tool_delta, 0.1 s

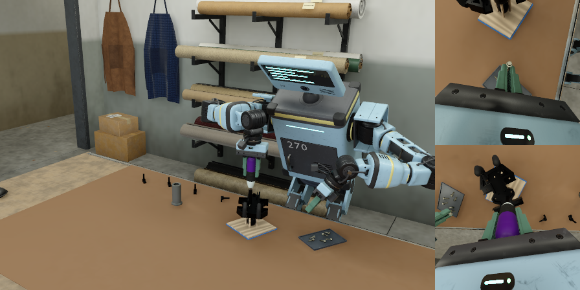R 136 601 1491, 0 100 -1, -95 0 31, 34. L 351 711 1423, -53 84 12, 53 22 82, 4. Base. Camera 822, 0 31 95, 100 -2 0

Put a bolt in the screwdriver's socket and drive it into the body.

R500501507499499500466 L537489504498528480496 B500500500
